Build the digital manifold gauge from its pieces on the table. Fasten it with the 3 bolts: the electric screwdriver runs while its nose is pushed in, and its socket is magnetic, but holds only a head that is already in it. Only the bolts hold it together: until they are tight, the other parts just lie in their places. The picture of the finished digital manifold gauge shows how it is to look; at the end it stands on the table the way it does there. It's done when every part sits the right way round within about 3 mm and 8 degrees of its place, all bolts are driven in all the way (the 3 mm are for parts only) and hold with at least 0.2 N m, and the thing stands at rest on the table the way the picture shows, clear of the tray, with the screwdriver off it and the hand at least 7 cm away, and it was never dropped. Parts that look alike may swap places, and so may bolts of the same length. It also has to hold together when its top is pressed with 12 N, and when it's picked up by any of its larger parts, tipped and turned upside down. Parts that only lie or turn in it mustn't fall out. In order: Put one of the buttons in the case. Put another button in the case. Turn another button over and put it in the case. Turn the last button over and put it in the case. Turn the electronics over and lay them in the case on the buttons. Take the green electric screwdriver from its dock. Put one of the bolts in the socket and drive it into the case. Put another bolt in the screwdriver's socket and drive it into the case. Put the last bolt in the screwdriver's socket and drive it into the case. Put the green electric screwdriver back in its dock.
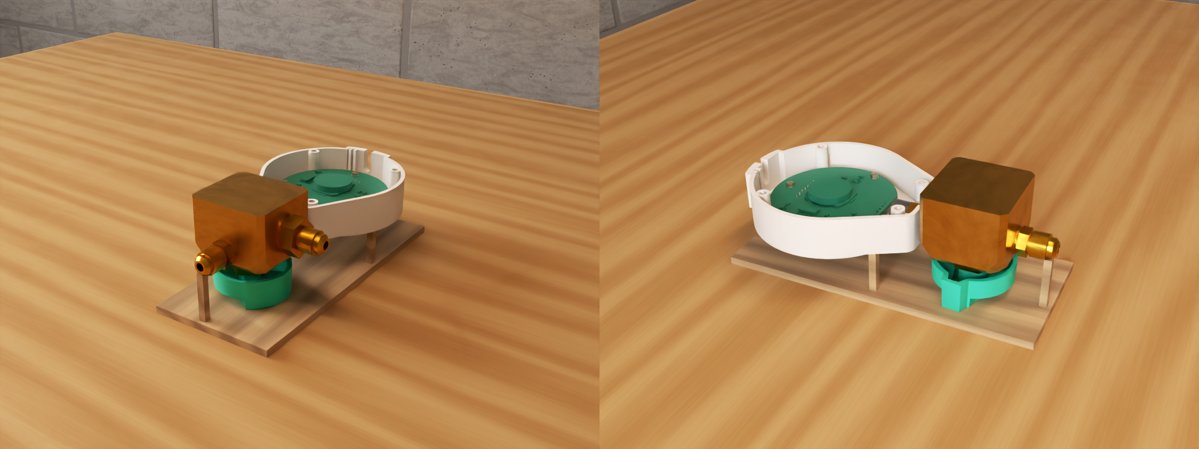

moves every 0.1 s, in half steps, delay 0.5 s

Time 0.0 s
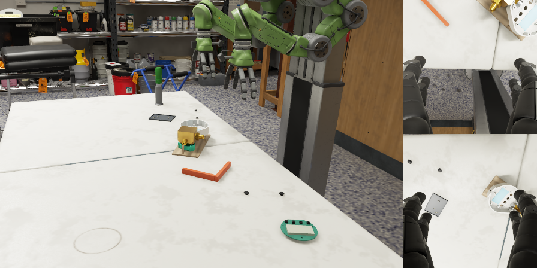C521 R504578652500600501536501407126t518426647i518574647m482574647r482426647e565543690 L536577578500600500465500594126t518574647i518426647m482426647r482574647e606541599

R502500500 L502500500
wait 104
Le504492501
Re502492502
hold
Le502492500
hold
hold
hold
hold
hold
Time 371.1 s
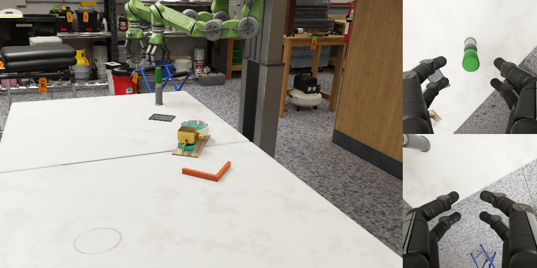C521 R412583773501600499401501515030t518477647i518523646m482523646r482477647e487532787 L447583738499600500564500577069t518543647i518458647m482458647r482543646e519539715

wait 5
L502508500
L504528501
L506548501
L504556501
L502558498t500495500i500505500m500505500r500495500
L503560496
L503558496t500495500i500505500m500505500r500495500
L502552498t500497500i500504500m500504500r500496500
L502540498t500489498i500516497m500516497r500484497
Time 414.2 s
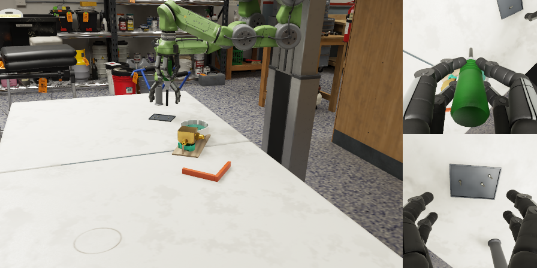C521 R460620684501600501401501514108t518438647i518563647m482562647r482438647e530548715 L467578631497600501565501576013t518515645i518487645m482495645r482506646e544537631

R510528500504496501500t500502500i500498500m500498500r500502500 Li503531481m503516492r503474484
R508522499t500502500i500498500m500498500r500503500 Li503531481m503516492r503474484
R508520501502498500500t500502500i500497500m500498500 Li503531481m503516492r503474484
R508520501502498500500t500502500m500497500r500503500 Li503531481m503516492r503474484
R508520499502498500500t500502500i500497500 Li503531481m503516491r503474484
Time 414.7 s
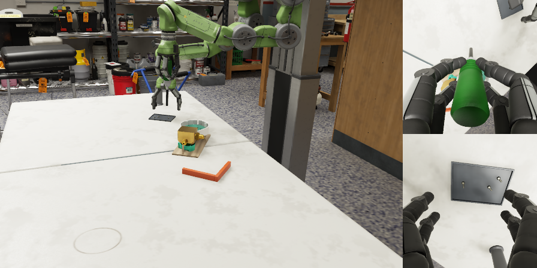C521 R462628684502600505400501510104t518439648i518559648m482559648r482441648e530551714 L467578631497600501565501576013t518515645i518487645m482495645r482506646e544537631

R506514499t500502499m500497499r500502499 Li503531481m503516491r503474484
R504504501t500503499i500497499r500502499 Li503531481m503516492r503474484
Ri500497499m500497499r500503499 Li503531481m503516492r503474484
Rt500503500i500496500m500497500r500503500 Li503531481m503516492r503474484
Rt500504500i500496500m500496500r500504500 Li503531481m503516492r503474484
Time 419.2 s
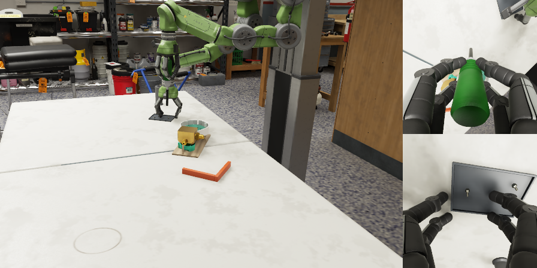C521 R464638684501600508400500507059t518461646i518536645m482536644r482463645e530554714 L467578631497600501565501576013t518515645i518487645m482495645r482506646e544537631

Rt500502500m500502501 Li503531481m503516492r503474484
Rt500502499i500503500m500502501r500500499 Li503531481m503516492r503474484
Rr500501499 Li503531481m503516492r503474484
Ri500502501 Li503531481m503516492r503474484
R509520504t500503499i500501501m500501501r500501499 Li503531481m503516492r503474484
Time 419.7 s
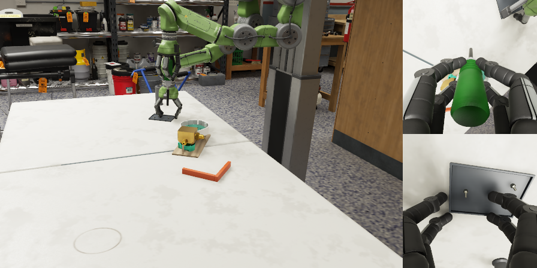C521 R463639684498600508400498508058t518460645i518534643m482534642r482463645e530555714 L468578631497600501565501576013t518515645i518487645m482495645r482506646e543537631

R509512504501500494500i500501500 Li503531481m503516492r503474484
R508504503r500500499 Li503531481m503516492r503474484
R508494501t500501499m500500501r500500499 Li503531481m503516492r503474484
R508486501501500496500m500499500 Li503531481m503516492r503474484
R506480503m500499499 Li503531481m503516492r503474484
R504484503 Li503531481m503516492r503474484
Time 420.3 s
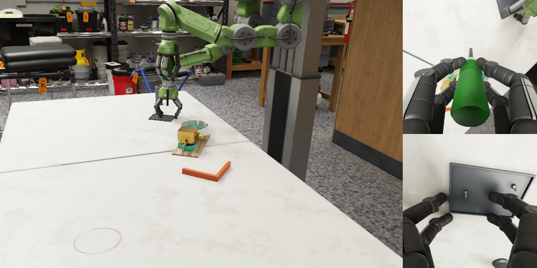C521 R463639684499600508400498508059t518460643i518534642m482535641r482464643e530555714 L468578631497600501565501576013t518515645i518487645m482495645r482506646e543537631

Rr500500499 Li503531481m503516492r503474484
Ri500500499 Li503531481m503516492r503474484
Li503531481m503516492r503474484
Rt500501499 Li503531481m503516492r503474484
Rm500500499r500500499 Li503531481m503516492r503474484
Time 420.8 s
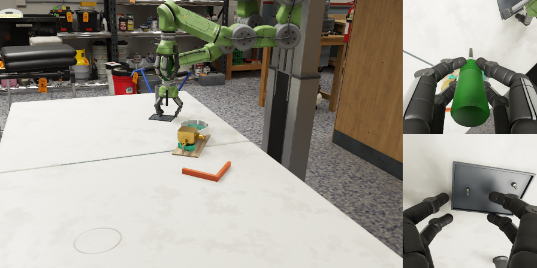C521 R464637684501600508400500508056t518463642i518535642m482535641r482465642e531554714 L467578631497600501565501576013t518515645i518487645m482495645r482506646e544537631

R504498501r500501499 Li503531481m503516492r503474484
Ri500499499 Li503531481m503516492r503474484
Rt500500499m500499499 Li503531481m503516492r503474484
Li503531481m503516492r503474484
Ri500500499r500500499 Li503531481m503516492r503474484
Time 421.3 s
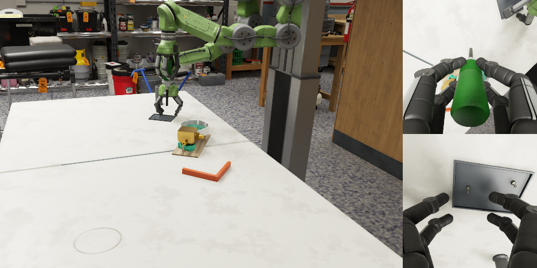C521 R464636685501600508400501508056t518463642i518535641m482535641r482465641e530553714 L467578631497600501565501576013t518515645i518487645m482495645r482506646e544537631

Ri500500499m500500499r500501499 Li503531481m503516492r503474484
Rt500501499m500500499 Li503531481m503516492r503474484
Rr500501499 Li503531481m503516492r503474484
Rt500501499i500499499m500500499 Li503531481m503516492r503474484
Rm500499499r500500499 Li503531481m503516492r503474484
Rt500500499i500499499m500499499r500500499 Li503531481m503516492r503474484
Rt500501499i500500499m500499499r500500499 Li503531481m503516492r503474484
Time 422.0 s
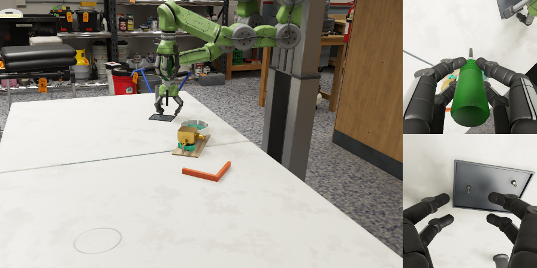C521 R464636685501600508400501508053t518465639i518534639m482533639r482466639e531553714 L467578631497600501565501576013t518515645i518487645m482495645r482506646e544537631

Rt500501499i500500499r500501499 Li503531481m503516492r503474484
Rt500501499i500500499m500500499r500501499 Li503531481m503516492r503474484
Ri500499499m500500499r500501499 Li503531481m503516492r503474484
Rt500500499i500499499m500500499r500500499 Li503531481m503516492r503474484
Rt500500499i500499499m500499499r500500499 Li503531481m503516492r503474484
Ri500500499m500499499r500500499 Li503531481m503516492r503474484
Rt500501499i500500499r500500499 Li503531481m503516492r503474484
Ri500500499m500500499r500500499 Li503531481m503516492r503474484
Rt500501499i500499499m500500499r500501499 Li503531481m503516492r503474484
Ri500499499m500500499r500501499 Li503531481m503516492r503474484
Rt500501499i500499499m500499499r500501499 Li503531481m503516492r503474484
Ri500500499m500499499r500501499 Li503531481m503516492r503474484
Rt500501498i500500498m500499498r500500498 Li503531481m503516492r503474484
Rr500500498 Li503531481m503516492r503474484
Li503531481m503516492r503474484
Rt500500499i500499499m500500499r500501499 Li503531481m503516492r503474484
Rt500501499i500499499m500500499r500501499 Li503531481m503516493r503474484
Ri500499499r500501499 Li503531481m503516493r503474484
Rt500502498i500498498m500498498r500502498 Li503531481m503516492r503474484
Rt500503498i500497498m500497498r500503498 Li503531481m503516492r503474484
Li503531481m503516492r503474484
Rt500503499i500497499m500497499r500503499 Li503531481m503516492r503474484
Rm500497500 Li503531481m503516492r503474484
Rt500502500i500498500r500502500 Li503531481m503516492r503474484
Ri500498500m500498500r500502500 Li503531481m503516492r503474484
Rt500502500i500498500m500498500r500502500 Li503531481m503516492r503474484
Rt500502500i500498500r500502500 Li503531481m503516492r503474484
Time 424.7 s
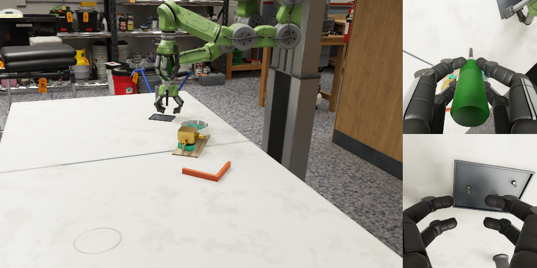C521 R464636685501600508400501508038t518472630i518527630m482527630r482474630e531553714 L467578631497600501565501576013t518515645i518487645m482495645r482506646e544537631

Rt500502500i500498500m500498500r500502500 Li503531481m503516492r503474484
Rt500502500i500498500m500498500r500502500 Li503531481m503516492r503474484
Rt500502500i500498500m500498500r500502500 Li503531481m503516492r503474484
Rt500502500i500498500m500498500r500502500 Li503531481m503516492r503474484
Rt500502500i500498500m500498500r500502500 Li503531481m503516492r503474484
Ri500498500m500498500r500502500 Li503531481m503516492r503474484
Rt500502500i500498500m500498500r500502500 Li503531481m503516492r503474484
Ri500498500m500498500r500502500 Li503531481m503516492r503474484
Rt500502500i500498500m500498500r500502500 Li503531481m503516492r503474484
Ri500498500m500498500r500502500 Li503531481m503516492r503474484
Rt500502500r500502500 Li503531481m503516492r503474484
Ri500498500m500498500 Li503531481m503516492r503474484
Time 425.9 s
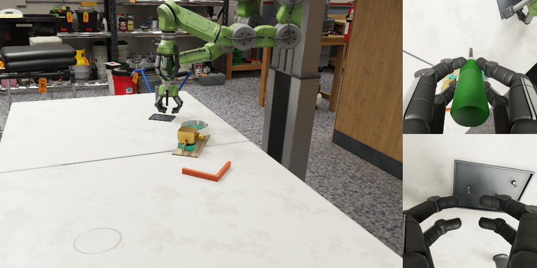C521 R464636685501600508400501508025t518479630i518520630m482519630r482480629e531553714 L467578631497600501565501576013t518515645i518487645m482495645r482506646e544537631

Rt500502500r500502500 Li503531481m503516492r503474484
Ri500498500m500498500 Li503531481m503516492r503474484
Rt500502500r500502500 Li503531481m503516492r503474484
Rt500502499i500497499m500498499r500502499 Li503531481m503516492r503474484
Rt500507497i500491496m500491496r500509496 Li503531481m503516492r503474484
Rt500512494i500483491m500483491r500517491 Li503531481m503516492r503474484
Rt500512493i500483490m500482490r500518490 Li503531481m503516492r503474484
Rt500496504i500506505m500506505r500494505 Li503531481m503516492r503474484
Rt500494505r500492506 Li503531481m503516492r503474484
Li503531481m503516492r503474484
Li503531481m503516492r503474484
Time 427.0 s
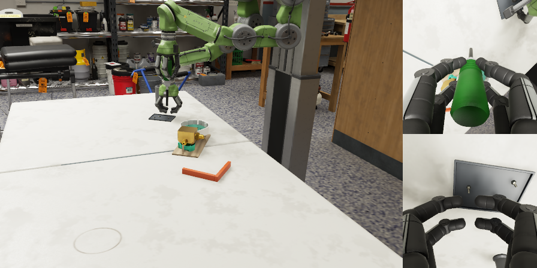C521 R464636685501600508400501508011t518485629i518513628m482513628r482487628e531553714 L467578631497600501565501576013t518515645i518487645m482495645r482506646e544537631

Li503531481m503516492r503474484
Ri500501500m500501500 Li503531481m503516492r503474484
Li503531481m503516492r503474484
Li503531481m503516492r503474484
Li503531481m503516492r503474484
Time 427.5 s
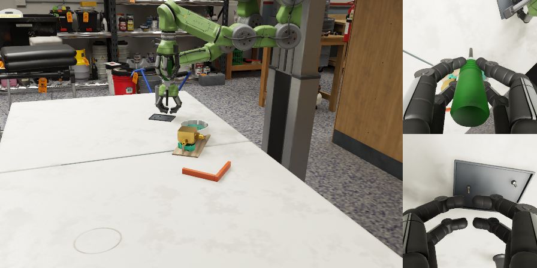C521 R464636685501600508400501508009t518487630i518512630m482512630r482488630e531553714 L467578631497600501565501576013t518515645i518487645m482495645r482506646e544537631

Li503531481m503516492r503474484
Li503531481m503516492r503474484
Li503531481m503516492r503474484
Li503531481m503516492r503474484
Li503531481m503516492r503474484
Li503531481m503516492r503474484
Li503531481m503516492r503474484
Li503531481m503516492r503474484
Li503531481m503516492r503474484
Li503531481m503516492r503474484
Li503531481m503516492r503474484
Li503531481m503516492r503474484
Li503531481m503516492r503474484
Li503531481m503516492r503474484
Li503531481m503516492r503474484
Li503531481m503516492r503474484
Li503531481m503516492r503474484
Li503531481m503516492r503474484
Li503531481m503516492r503474484
Li503531481m503516492r503474484
Li503531481m503516491r503474484
Li503531481m503516491r503474484
Li503531481m503516492r503474484
Li503531481m503516492r503474484
Li503531481m503516492r503474484
Li503531481m503516492r503474484
Li503531481m503516492r503474484
Li503531481m503516492r503474484
Li503531481m503516492r503474484
Li503531481m503516492r503474484
Li503531481m503516492r503474484
Li503531481m503516492r503474484
Li503531481m503516492r503474484
Li503531481m503516492r503474484
Li503531481m503516492r503474484
Li503531481m503516492r503474484
Li503531481m503516492r503474484
Li503531481m503516492r503474484
Li503531481m503516492r503474484
Li503531481m503516492r503474484
Li503531481m503516492r503474484
Li503531481m503516492r503474484
Li503531481m503516492r503474484
Li503531481m503516492r503474484
Li503531481m503516492r503474484
Li503531481m503516492r503474484
Li503531481m503516492r503474484
Li503531481m503516492r503474484
Li503531481m503516492r503474484
Li503531481m503516492r503474484
Li503531481m503516492r503474484
Li503531481m503516492r503474484
Li503531481m503516492r503474484
Li503531481m503516492r503474484
Li503531481m503516493r503474485
Li503531481m503516493r503474485
Li503531481m503516492r503474484
Li503531481m503516492r503474484
Li503531481m503516492r503474484
Li503531481m503516492r503474484
Li503531481m503516492r503474484
Li503531481m503516492r503474484
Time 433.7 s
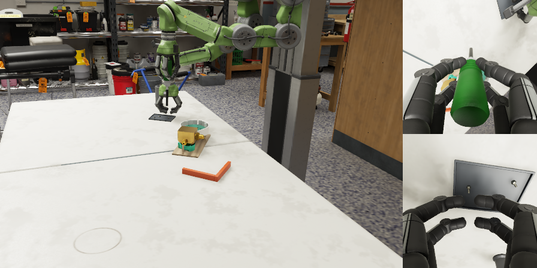C521 R464636685501600508400501508012t518486631i518514631m482514631r482486631e531553714 L467578631497600501565501576013t518515645i518487645m482495645r482506646e544537631

Li503531481m503516492r503474484
Li503531481m503516492r503474484
Li503531481m503516492r503474484
Li503531481m503516492r503474484
Li503531481m503516492r503474484
Li503531481m503516492r503474484
Li503531481m503516492r503474484
Li503531481m503516492r503474484
Li503531481m503516492r503474484
Li503531481m503516492r503474484
Li503531481m503516492r503474484
Li503531481m503516492r503474484
Li503531481m503516492r503474484
Li503531481m503516492r503474484
Li503531481m503516492r503474484
Li503531481m503516492r503474484
Li503531481m503516492r503474484
Li503531481m503516492r503474484
Li503531481m503516492r503474484
Li503531481m503516492r503474484
Li503531481m503516492r503474484
Li503531481m503516492r503474484
Li503531481m503516492r503474484
Li503531481m503516492r503474484
Li503531481m503516492r503474484
Li503531481m503516492r503474484
Li503531481m503516492r503474484
Li503531481m503516492r503474484
Li503531481m503516492r503474484
Li503531481m503516492r503474484
Li503531481m503516492r503474484
Li503531481m503516492r503474484
R502504500 Li503531481m503516492r503474484
R502512500 Li503531481m503516492r503474484
R502518500500502500500 Li503531481m503516492r503474484
R502520500 Li503531481m503516492r503474484
R502518500 Li503531481m503516492r503474484
R502514500 Li503531481m503516492r503474484
R502512500 Li503531481m503516492r503474484
R500508500 Li503531481m503516492r503474484
Li503531481m503516492r503474484
R504506501 Li503531481m503516492r503474484
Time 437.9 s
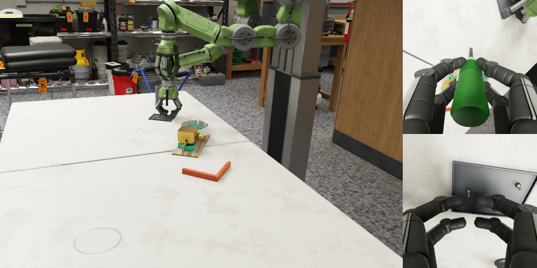C521 R465639685502600508400501509012t518486631i518514631m482514631r482486631e530554714 L467578631497600501565501576013t518515645i518487645m482495645r482506646e544537631

Rt500499501 Li503531481m503516492r503474484
Rm500501501r500499501 Li503531481m503516492r503474484
Li503531481m503516492r503474484
Rt500501501i500498500m500499501r500501501 Li503531481m503516492r503474484
Rt500504501i500495500m500496501r500504501 Li503531481m503516492r503474484
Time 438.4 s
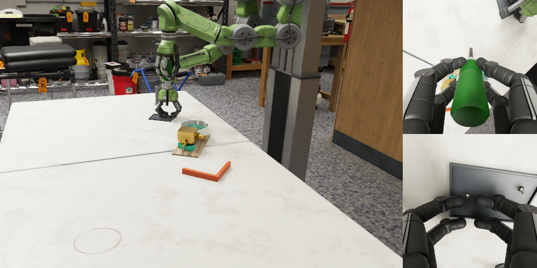C521 R464642684502600508400501509011t518487630i518514631m482513630r482487630e529555713 L467578631497600501565501576013t518515645i518487645m482495645r482506646e544537631

Li503531481m503516492r503474484
Rt500504500i500495500m500495500r500505500 Li503531481m503516492r503474484
Rt500504500i500495500m500496501r500504501 Li503531481m503516492r503474484
Ri500495500m500496501r500504501 Li503531481m503516492r503474484
Rt500503500m500496501r500504501 Li503531481m503516492r503474484
Rt500500499i500498498m500498499r500502499 Li503531481m503516492r503474484
Rt500502498i500495496m500496497r500504497 Li503531481m503516492r503474484
Rt500503497i500494495m500495496r500505496 Li503531481m503516492r503474484
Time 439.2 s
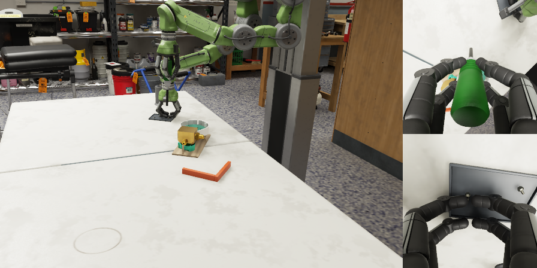C521 R464642684501600508400501509003t518490630i518510631m482510630r482490630e529555713 L467578631497600501565501576013t518515645i518487645m482495645r482506646e544537631

Rt500505498i500492496m500493497r500507497 Li503531481m503516492r503474484
Rt500505498m500493497r500507497 Li503531481m503516492r503474484
Rt500506497i500491495m500492496r500508496 Li503531481m503516492r503474484
Ri500490494m500491495r500509495 Li503531481m503516492r503474484
Rt500507496i500489494 Li503531481m503516492r503474484
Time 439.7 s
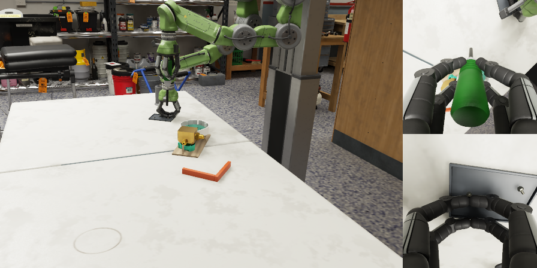C521 R464642684501600509400501509000t518493630i518506630m482506630r482494630e529555713 L467578631497600501565501576013t518515645i518487645m482495645r482506646e544537631

Rt500506497i500490495m500492496r500508496 Li503531481m503516492r503474484
R504498501t500505497i500491495r500507496 Li503531481m503516492r503474484
R504492501m500493496 Li503531481m503516492r503474484
R502482500i500492496m500494497r500506497 Li503531481m503516492r503474484
R502478500 Li503531481m503516492r503474484
Rt500504497i500493496 Li503531481m503516492r503474484
Li503531481m503516492r503474484
Li503531481m503516492r503474484
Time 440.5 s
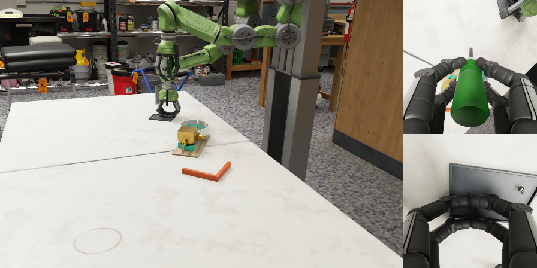C521 R464642684501600508400501509000t518493630i518506630m482506630r482494630e529555713 L467578631497600501565501576013t518515645i518487645m482495645r482506646e544537631

Rt500504498 Li503531481m503516492r503474484
Li503531481m503516492r503474484
R502498500 Li503531481m503516492r503474484
Li503531481m503516491r503474484
Li503531481m503516491r503474484
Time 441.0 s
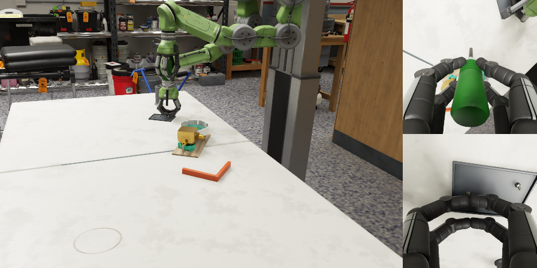C521 R465639685502600508400501509000t518493630i518506631m482506630r482494630e530554714 L467578631497600501565501576013t518515645i518487645m482495645r482506646e544537631

Li503531481m503516492r503474484
Li503531481m503516492r503474484
Rm500495497r500505497 Li503531481m503516492r503474484
Li503531481m503516492r503474484
Li503531481m503516492r503474484
Li503531481m503516492r503474484
Li503531481m503516492r503474484
Li503531481m503516492r503474484
Li503531481m503516492r503474484
Li503531481m503516492r503474484
Li503531481m503516492r503474484
Li503531481m503516492r503474484
Li503531481m503516492r503474484
Li503531481m503516492r503474484
Li503531481m503516492r503474484
Li503531481m503516492r503474484
Li503531481m503516492r503474484
Li503531481m503516492r503474484
Li503531481m503516492r503474484
Li503531481m503516492r503474484
Li503531481m503516492r503474484
Li503531481m503516492r503474484
Li503531481m503516492r503474484
Li503531481m503516492r503474484
Li503531481m503516492r503474484
Li503531481m503516492r503474484
Li503531481m503516492r503474484
Li503531481m503516492r503474484
Li503531481m503516492r503474484
Li503531481m503516492r503474484
Li503531481m503516492r503474484
Li503531481m503516492r503474484
Li503531481m503516492r503474484
Li503531481m503516492r503474484
Li503531481m503516492r503474484
Li503531481m503516492r503474484
Li503531481m503516492r503474484
Li503531481m503516492r503474484
Li503531481m503516492r503474484
Li503531481m503516492r503474484
Li503531481m503516492r503474484
Li503531481m503516492r503474484
Li503531481m503516492r503474484
Li503531481m503516492r503474484
Li503531481m503516492r503474484
Li503531481m503516492r503474484
Li503531481m503516492r503474483
Li503531481m503516492r503474483
Li503531481m503516492r503474484
Li503531481m503516492r503474484
Li503531481m503516492r503474484
Li503531481m503516492r503474484
Li503531481m503516492r503474484
Li503531481m503516492r503474484
Li503531481m503516492r503474484
Li503531481m503516492r503474484
Li503531481m503516492r503474484
Li503531481m503516492r503474484
Li503531481m503516492r503474484
Li503531481m503516492r503474484
Li503531481m503516492r503474484
Li503531481m503516492r503474484
Li503531481m503516492r503474484
Li503531481m503516492r503474484
Li503531481m503516492r503474484
Li503531481m503516492r503474484
Li503531481m503516492r503474484
Li503531481m503516492r503474484
Li503531481m503516492r503474484
L502498500500502500500i503531481m503516492r503474484
R503486496492500501500 L503502505502518500500i503531481m503516492r503474484
R503472492480500500500 L502506511506540501500i503531481m503516492r503474484
R506470491470498498500 L502506511506552503500i503531481m503516492r503474484
R506476489466496498500 L502504511505554505500i503531481m503516492r503474484
R506482487464496499500 L502506509507554505500i503531481m503516492r503474484
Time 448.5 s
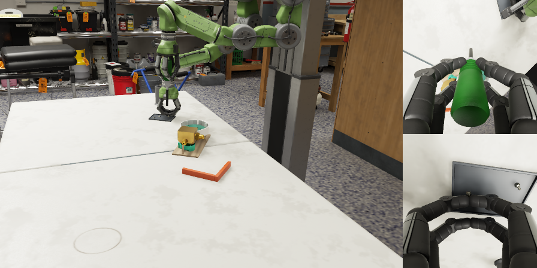C521 R464639684502600508400501509000t518493630i518506631m482506630r482494630e530554714 L467578631497600501565501576013t518515645i518487645m482495645r482506646e544537631

R507488485462498499500 L501506506507554505500i503531481m503516492r503474484
R507492485462498499500 L501506506505554505500i503531481m503516492r503474484
R507496485462498499500 L501504506507554505500i503531481m503516492r503474484e494518497
R507498483461498501500 L503504507507554507500i503531481m503516493r503474484
R507498483461498501500 L503504507507554507500i503531481m503516493r503474484
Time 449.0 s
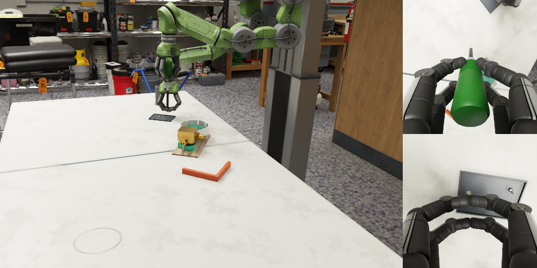C521 R465633681502599486400503507000t518493631i518506631m482506630r482494630e534553718 L467580634497600507589500546013t518515645i518487645m482495645r482506646e544539631

R507496483463498501500 L501502506506552509500i503531481m503516492r503474484
R510502481463496501500t500503498 L501504506506552509500i503531481m503516492r503474484
R508502479461498501500 L503504507506554509500i503531481m503516492r503474484
R506502477461498501500 L503504507506554511500i503531481m503516492r503474484
R507502473461498501500 L503506507506552513500i503531481m503516492r503474484
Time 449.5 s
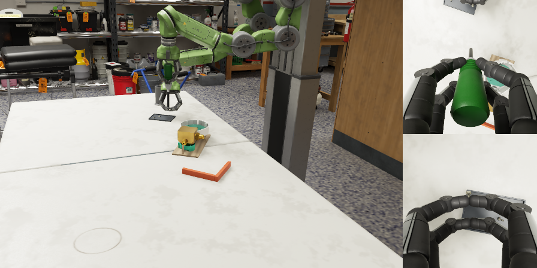C521 R466632676502590456400504504000t518493631i518506631m482506630r482494630e539557722 L467582635497599514600503502013t518515645i518487645m482495645r482506646e543544630

R508504469461498501500 L503504507506552513500i503531481m503516492r503474484
R508504467461498501500 L503504507506554513500i503531481m503516492r503474484
R509502463463500501500 L501504508506554513500i503531481m503516492r503474484
R508500459471500503500e477508494 L501504508505552515500i503531481m503516492r503474484
R508500455481500503500 L501504506505552515500i503531481m503516492r503474484
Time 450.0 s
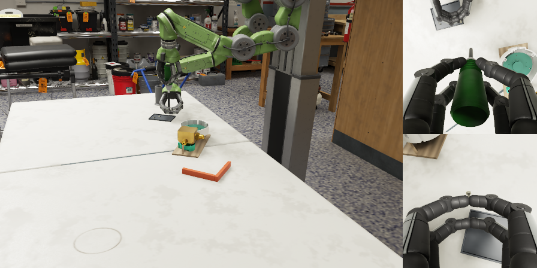C521 R468631669502567425400503500000t518493630i518506631m482506630r482494630e539560723 L467584638497597522586514451012t518515645i518487645m482495645r482506646e543546629

R506498469490500500500 L503506507505552515500i503531481m503516492r503474484
R505498487 L504506509505552517500i503531481m503516492r503474484
L504508511505550519500i503531481m503516492r503474484
L502510511505548519500i503531481m503516492r503474484
L501506508504534513500i503531481m503516492r503474484
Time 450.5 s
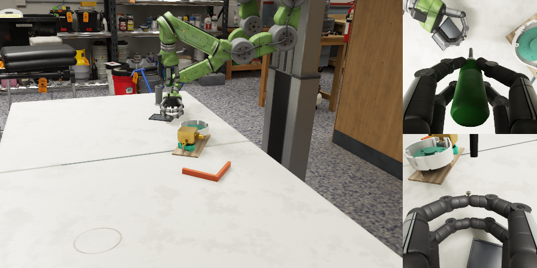C521 R469631658502541409400500498000t518493630i518506631m482506630r482494630e534564723 L467586640497596529550526418012t518515645i518487645m482495645r482506646e542550628

Li503531481m503516492r503474484
Li503531481m503516492r503474484
L504496499500500500500i503531481m503516492r503474484
Li503531481m503516492r503474484
Li503531481m503516492r503474484
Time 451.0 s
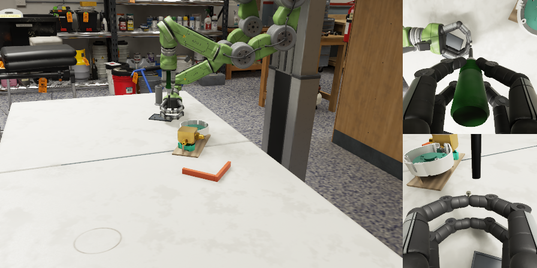C521 R469631655502538408400501498000t518493630i518506631m482506630r482494630e533564722 L468589642497594535504535406012t518515645i518487645m482495645r482506646e543554628

L502498500i503531481m503516492r503474484
Li503531481m503516492r503474484
Li503531481m503516492r503474484
Li503531481m503516492r503474484
Li503531481m503516492r503474484
Li503531481m503516492r503474484
Li503531481m503516492r503474484
Li503531481m503516492r503474484
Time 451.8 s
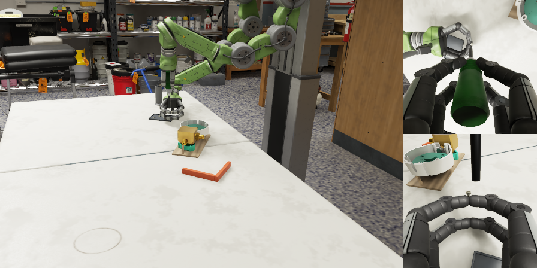C521 R469631656502538408400501498000t518493630i518506631m482506630r482494630e533564722 L468589642497593535501535406012t518515645i518487645m482495645r482506646e543555628

Li503531481m503516492r503474484
Ri500493495 Li503531481m503516492r503474484
Li503531481m503516492r503474484
Li503531481m503516492r503474484
Li503531481m503516492r503474484
Li503531481m503516492r503474484
Li503531481m503516492r503474484
Li503531481m503516492r503474484
Li503531481m503516492r503474484
Li503531481m503516492r503474484
Li503531481m503516492r503474484
Li503531481m503516492r503474484
Li503531481m503516492r503474484
Li503531481m503516492r503474484
Li503531481m503516492r503474484
Li503531481m503516492r503474484
Li503531481m503516492r503474484
Li503531481m503516491r503474484
Li503531481m503516491r503474484
Li503531481m503516492r503474484
Li503531481m503516492r503474484
Li503531481m503516492r503474484
Li503531481m503516492r503474484
Li503531481m503516492r503474484
Li503531481m503516492r503474484
Li503531481m503516492r503474484
Li503531481m503516492r503474484
Li503531481m503516492r503474484
Li503531481m503516492r503474484
Li503531481m503516492r503474484
Li503531481m503516492r503474484
Li503531481m503516492r503474484
Li503531481m503516492r503474484
Li503531481m503516492r503474484
Li503531481m503516492r503474484
Li503531481m503516492r503474484
Li503531481m503516492r503474484
Li503531481m503516492r503474484
Li503531481m503516492r503474485
Li503531481m503516492r503474485
Li503531481m503516492r503474484
Li503531481m503516492r503474484
Li503531481m503516492r503474484
Li503531481m503516492r503474484
Li503531481m503516492r503474484
Li503531481m503516492r503474484
Li503531481m503516492r503474484
Li503531481m503516492r503474484
Li503531481m503516492r503474484
Li503531481m503516492r503474484
Li503531481m503516492r503474484
Li503531481m503516492r503474484
Rt500504498m500494497r500506497 Li503531481m503516492r503474484
Rt500507496i500488492m500489494r500511494 L506500501i503531481m503516492r503474484
Rt500511493i500482487m500484489r500516489 L512502502i503531481m503516492r503474484
Ri500482486 L514506503i503531481m503516492r503474484
Rm500483488r500517488 L514506503i503531481m503516492r503474484
L510506502i503531481m503516492r503474484
R502498500 L506504501i503531481m503516492r503474484
L504504501i503531481m503516492r503474484
Li503531481m503516492r503474484
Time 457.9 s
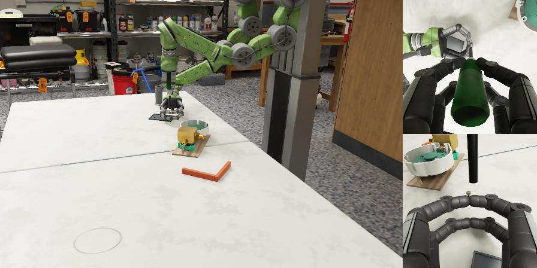C521 R469631656502538408400501498000t518493630i518506631m482506630r482494630e533564722 L469590642497593535501535406012t518515645i518487645m482495645r482506646e543555628

Li503531481m503516492r503474484
Li503531481m503516492r503474484
Li503531481m503516492r503474484
Li503531481m503516492r503474484
Li503531481m503516492r503474484
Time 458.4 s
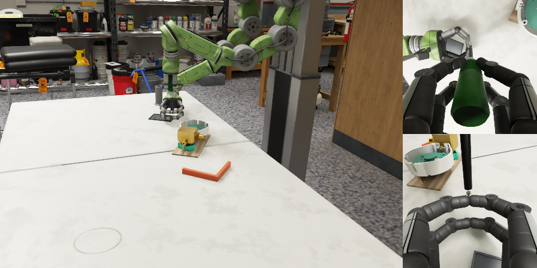C521 R469631656502538408400501498000t518493630i518506631m482506630r482494630e533564722 L470592643497593535501535406012t518515645i518487645m482495645r482506646e545557628

Li503531481m503516492r503474484
Li503531481m503516492r503474484
Li503531481m503516492r503474484
Li503531481m503516492r503474484
Li503531481m503516492r503474484
Li503531481m503516492r503474484
Li503531481m503516492r503474484
Li503531481m503516492r503474484
Li503531481m503516492r503474484
Li503531481m503516492r503474484
Li503531481m503516493r503474485
Li503531481m503516493r503474485
Li503531481m503516492r503474484
Li503531481m503516492r503474484
L502502500i503531481m503516492r503474484
L502506502i503531481m503516492r503474484
Li503531481m503516492r503474484
Li503531481m503516492r503474484
Li503531481m503516492r503474484
Li503531481m503516492r503474484
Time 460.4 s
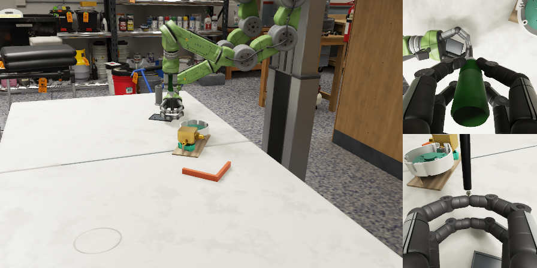C521 R469631656502538408400501498000t518493630i518506631m482506630r482494630e533564722 L470592643497593535501535406012t518515645i518487645m482495645r482506646e545557628

Li503531481m503516492r503474484
Li503531481m503516492r503474484
Li503531481m503516492r503474484
Li503531481m503516492r503474484
Li503531481m503516492r503474484
Li503531481m503516492r503474484
Li503531481m503516492r503474484
Li503531481m503516492r503474484
Ri500481485 Li503531481m503516492r503474484
Li503531481m503516492r503474484
Li503531481m503516492r503474484
Li503531481m503516492r503474484
Li503531481m503516492r503474484
Li503531481m503516492r503474484
Li503531482m503516492r503474485
Li503531482m503516492r503474485
Li503531481m503516492r503474484
L502500500i503531481m503516492r503474484
L502500500501518506500i503531482m503516492r503474485
L504500501501550518500i503531482m503516492r503474485
L504500501499572528500i503531482m503516492r503474485
L502500500498578530500i503531482m503516492r503474485
L502498500498562522500i503531481m503516492r503474484
L502498500500532510500i503531482m503516492r503474484
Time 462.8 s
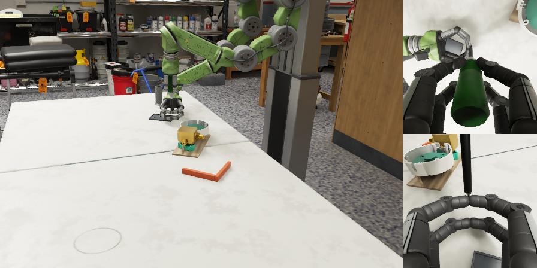C521 R469631656502538408400501498000t518493630i518506631m482506630r482494630e533564722 L470593643497593535501535406012t518515645i518487645m482495645r482506646e545557628

L502498500500490498500i503531482m503516492r503474484
L504498501501450484500i503531482m503516492r503474484
L504498501501428474500i503531482m503516492r503474484
L502498502502420470500i503531482m503516492r503474484
Ri499482486m500484489r500516489 L500498500502420470500i503531481m503516491r503474484e500494502
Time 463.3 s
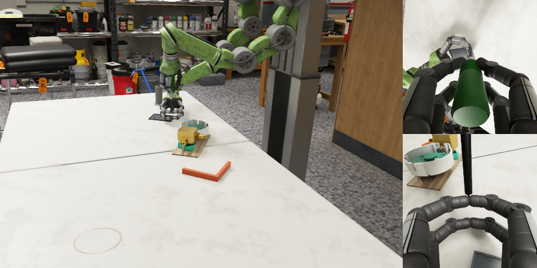C521 R469631656502538408400501498000t518493630i518506631m482506630r482494630e533564722 L470593643498593537445530422012t518515645i518487645m482495645r482506646e544559628

Rm500483489r500517489 L500500498501420472500i503531481m503516491r503474484
Ri499481485m500483488r500517488 L502500500501420472500i503531482m503516492r503474485
Rm500483489r500517489 L502498500502420470500i503531481m503516492r503474484
Rm500483488r500517488 L502498500500438478500i503531481m503516492r503474484
L504498501500470490500i503531481m503516492r503474484
